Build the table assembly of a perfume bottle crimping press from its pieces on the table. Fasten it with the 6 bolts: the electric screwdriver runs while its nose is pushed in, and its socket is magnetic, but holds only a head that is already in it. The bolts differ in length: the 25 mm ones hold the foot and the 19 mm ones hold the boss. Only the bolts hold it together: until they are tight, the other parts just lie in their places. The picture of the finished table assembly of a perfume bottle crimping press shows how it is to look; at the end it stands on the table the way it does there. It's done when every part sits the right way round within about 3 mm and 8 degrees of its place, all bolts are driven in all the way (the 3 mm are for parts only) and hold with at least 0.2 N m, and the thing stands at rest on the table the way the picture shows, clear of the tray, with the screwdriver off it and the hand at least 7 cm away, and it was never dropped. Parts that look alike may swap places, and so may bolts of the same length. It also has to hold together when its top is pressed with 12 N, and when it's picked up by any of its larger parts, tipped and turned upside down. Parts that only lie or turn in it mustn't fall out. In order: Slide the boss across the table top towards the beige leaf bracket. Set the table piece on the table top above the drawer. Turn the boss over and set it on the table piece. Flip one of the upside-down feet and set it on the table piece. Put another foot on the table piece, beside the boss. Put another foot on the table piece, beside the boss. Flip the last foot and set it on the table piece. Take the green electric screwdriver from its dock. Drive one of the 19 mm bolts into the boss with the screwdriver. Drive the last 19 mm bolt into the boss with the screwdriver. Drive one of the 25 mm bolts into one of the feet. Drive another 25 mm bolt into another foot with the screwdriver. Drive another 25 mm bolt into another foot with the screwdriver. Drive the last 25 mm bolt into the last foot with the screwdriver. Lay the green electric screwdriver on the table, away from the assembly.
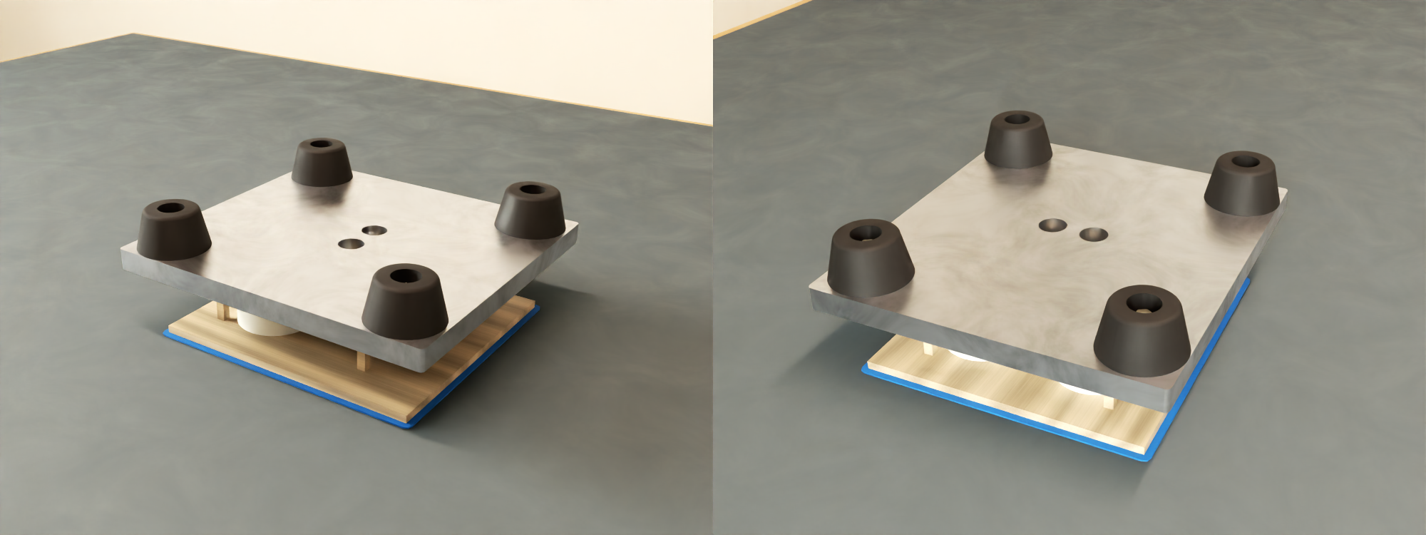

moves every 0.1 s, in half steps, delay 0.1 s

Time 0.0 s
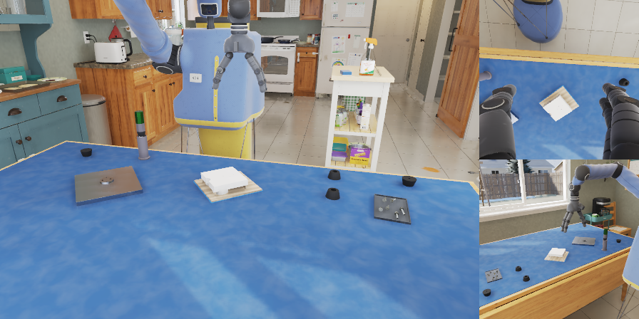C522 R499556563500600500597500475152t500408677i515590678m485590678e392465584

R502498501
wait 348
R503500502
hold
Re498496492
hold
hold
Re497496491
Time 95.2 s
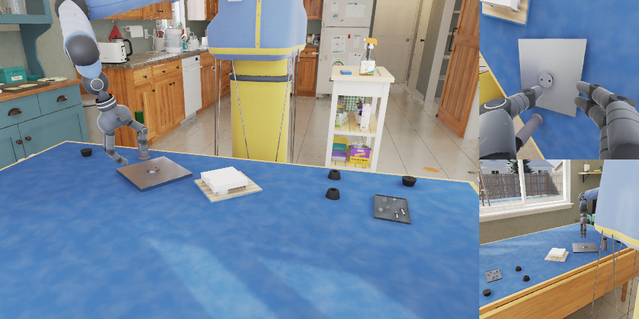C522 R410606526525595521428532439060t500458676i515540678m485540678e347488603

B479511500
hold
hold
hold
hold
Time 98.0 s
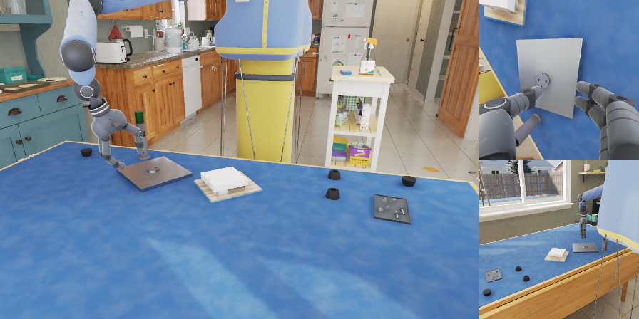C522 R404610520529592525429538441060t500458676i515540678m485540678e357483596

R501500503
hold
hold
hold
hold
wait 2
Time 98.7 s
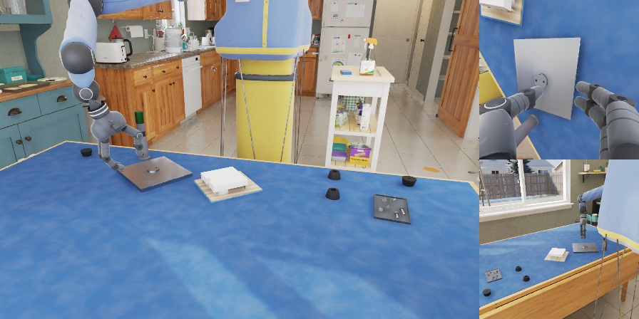C522 R404610520529593524429538441060t500458676i515540678m485540678e357484596

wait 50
R502500501
R503514502e512506489
R503532502
R505542503
R507544505
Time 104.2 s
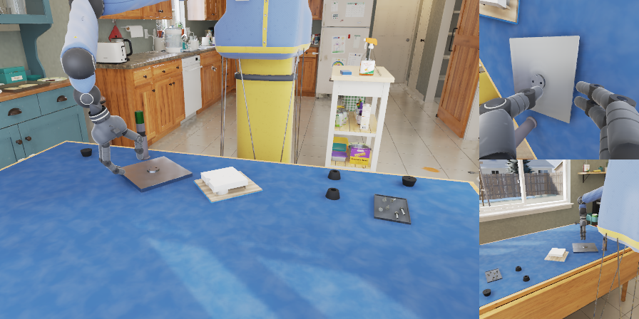C522 R404617520529592525429538441060t500458676i515540678m485540678e360486595

R505536503
R505528503
R503514502
hold
hold
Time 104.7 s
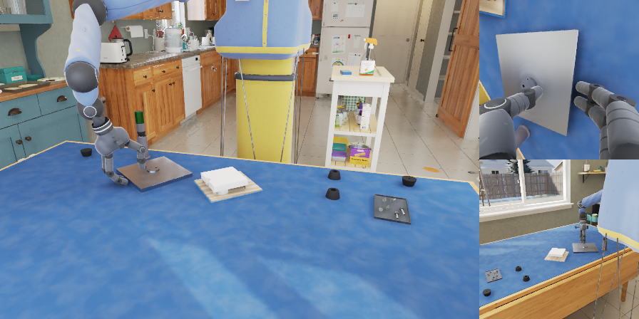C522 R405623520529593525429538441060t500458676i515540678m485540678e361490594

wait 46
R503498502
R505500503
R508502506
R509504508
R510504510
R512504511
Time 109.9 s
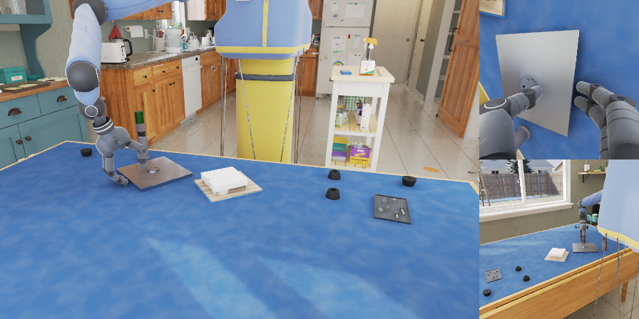C522 R405623521528593524429537441060t500458676i515541678m485541678e361491595

R514504512
R514504515501498498500
R516504516
R519506518
R521506519i500496500m500496501
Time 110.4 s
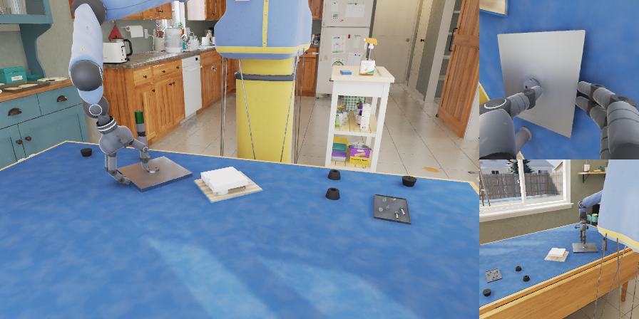C522 R407623522527593523429536440064t500458676i515544678m485544678e359490597

R522508520
R526508523i500491500m500491501
R527508524i500488500m500488500
R526506523i500489500
R502496501500500500500t500497500i500492500m500492500
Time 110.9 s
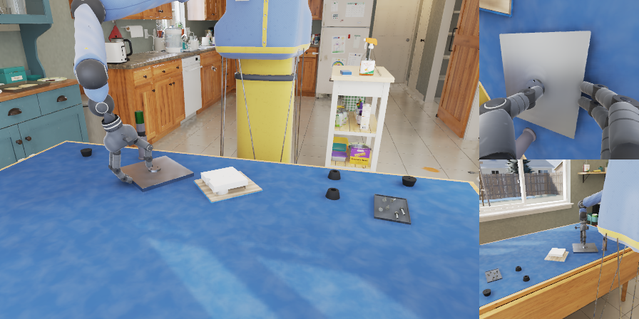C522 R410623524526594522428534439066t500458676i515547678m485546678e358491598

R502496501i500492500
Rm500493499
Ri500494499
hold
R505498503
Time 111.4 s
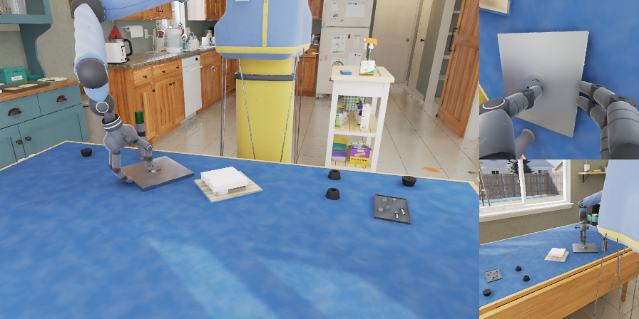C522 R409623524526594522428534439066t500455676i515544679m485544679e358490598

R503498502i500494499
R502496501i500494499
hold
hold
hold
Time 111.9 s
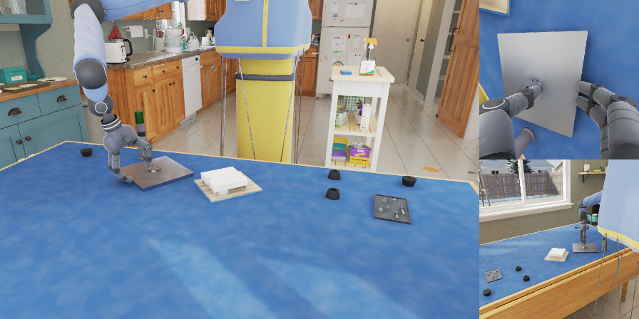C522 R409623524526594522428534439065t500455676i515543678m485543678e358491598

Rm500496499
Ri500496500
Rm500497499
hold
Ri500497499
Ri500497500m500498500
hold
Ri500498500
Rm500498500
hold
Rm500498500
Rm500499500
hold
Ri500498499
hold
Rm500499500
Ri500499500
hold
hold
Rm500499500
hold
hold
hold
Rm500499500
hold
hold
Rm500499500
Rm500500501
hold
hold
Rm500499499
hold
hold
hold
Ri500499501
Rm500498500
hold
Ri500498500
hold
hold
hold
Ri500498499
hold
hold
hold
hold
hold
hold
Ri500498500
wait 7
Rm500498500
Ri500497499
hold
hold
Ri500498500
hold
hold
hold
R503498499i500499500m500499500
R495496494t500507499i500495499m500494499
R486492488t500516497i500488498m500488498
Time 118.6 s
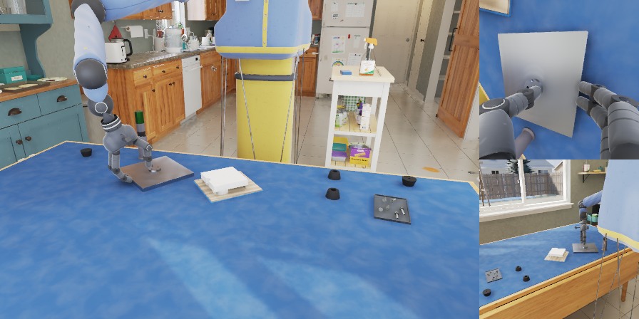C522 R409623523526594522428534439066t500455676i515543678m485544678e359491597

R485484487t500525494i500481497m500481496
R490474490t500497501i500501501m500502501
R495458494
R495444497
R497436498t500493501
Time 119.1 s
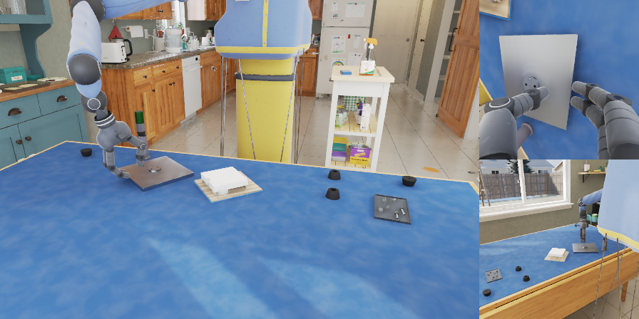C522 R405616520526594522428534439054t500462676i515538678m485538678e357486598

R497442498e495470497
R500466500
hold
hold
hold
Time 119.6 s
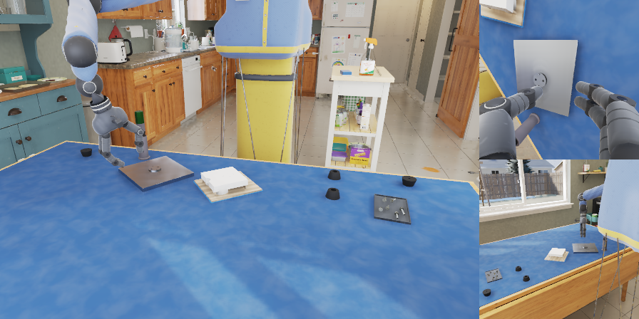C522 R404607520526594522428534439060t500458676i515540678m485540678e356482598

hold
hold
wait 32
R502496501
R503482499e503488492
R504460501e498464492
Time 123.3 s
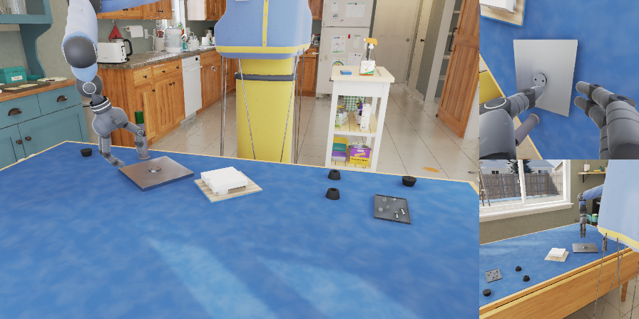C522 R404607520526594522428534439060t500458676i515540678m485540678e356481598

R510468500501500498500
R515500496503500495500e518500478
R516530494505502496500
R513540495504502498500
R508532498
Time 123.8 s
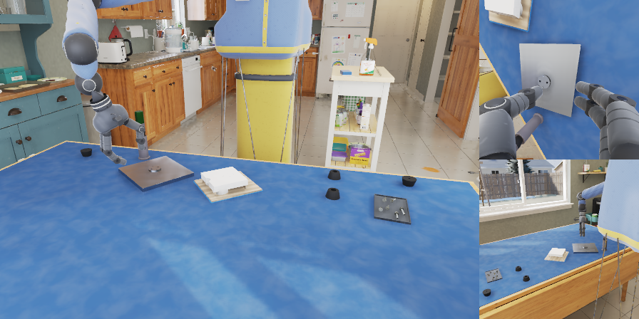C522 R407607518528593524429538441060t500458676i515540678m485540678e359480594

hold
R503498502
R502496504
hold
hold
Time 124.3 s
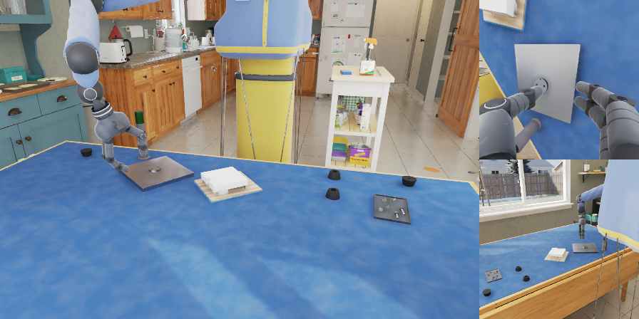C522 R407610519529592525429538441060t500458676i515540678m485540678e359481594

hold
hold
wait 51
R502500501
R502516501
R503532502
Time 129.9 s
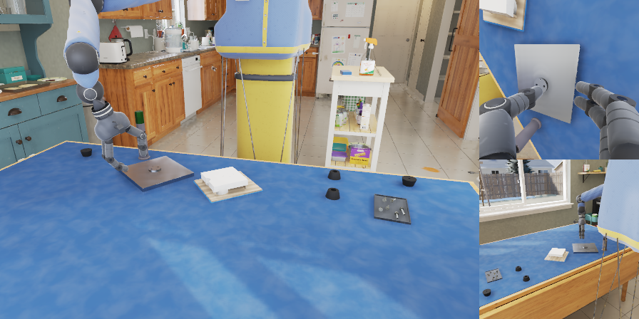C522 R407611518529592525429538441060t500458676i515540678m485540678e360482593

R502542504
R504542505
R505536503e515520489
R508528503
R506512502
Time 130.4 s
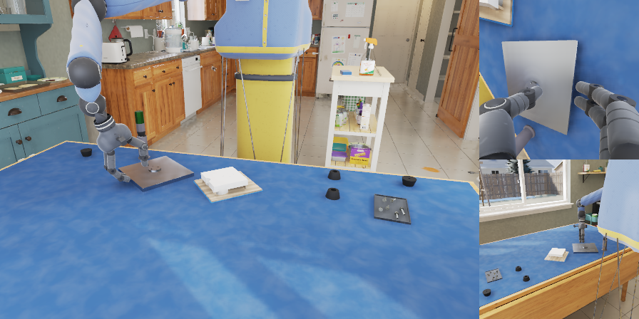C522 R408621519529592525429538441060t500458676i515540678m485540678e363487592

R503502502
hold
hold
hold
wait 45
R504500505
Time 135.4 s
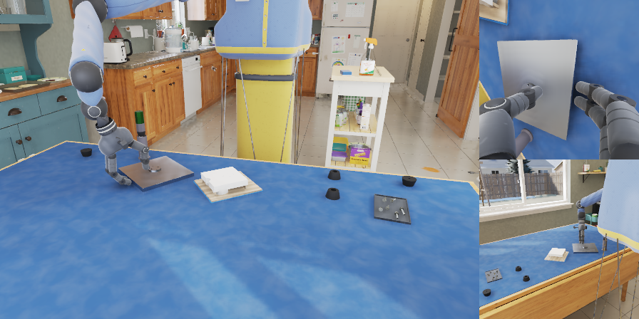C522 R408623519529592525429538441060t500458676i515540678m485540678e363488591

R505502506
R507504507
R512506508500498500500
R512504511
R514504512
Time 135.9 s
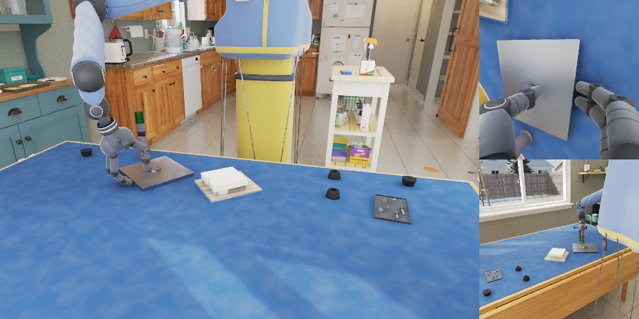C522 R409624520528593524429537440060t500458676i515540678m485541677e363488592

R515504513m500499501
R519504515502498497500
R521506515502496497500
R523508516502496497500m500496501
R526506518i500494501m500494501
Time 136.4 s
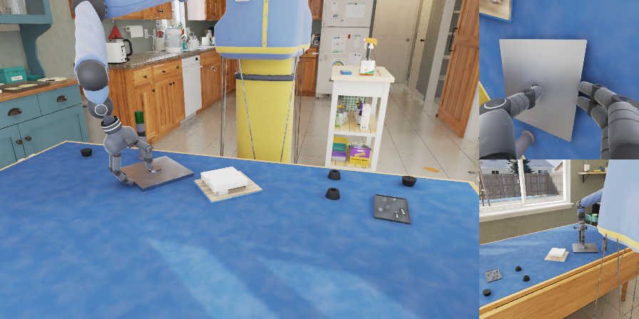C522 R411623521527593524429535439066t500458676i515547678m485546678e361488593

R530506520503496495500m500492500
R528508519i500490500m500490500
R525506520503496495500i500490500m500490500
R525506520503496495500i500490500m500490500
R524504519504496498500
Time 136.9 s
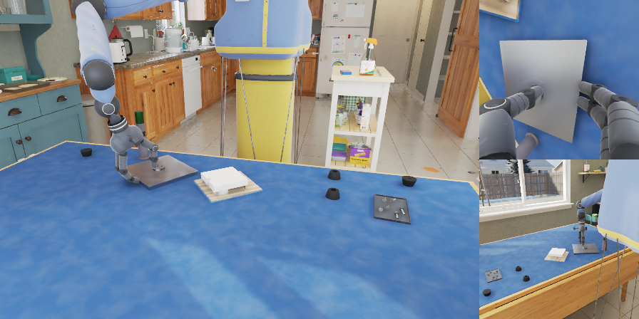C522 R416623524527593524431536437063t500458676i515543678m485543678e361489594

R521504519504496498500
R519504518
R521506519502496497500
R522506520
R524506519502496497500m500495500
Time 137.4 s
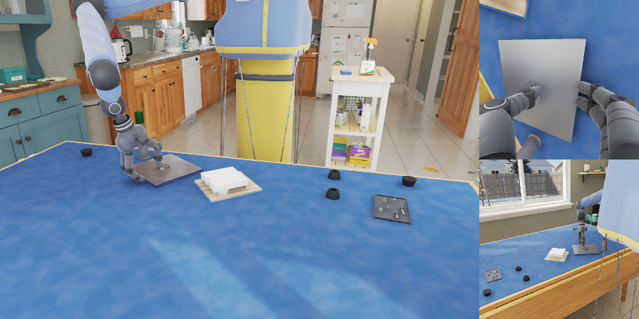C522 R419623527525593525433536435062t500458676i515542678m485542678e361489594

R524504519505496496500i500494500
R525506520505496496500i500494499
R522506520505496496500m500494500
R522506520
R521504519503496495500i500494500
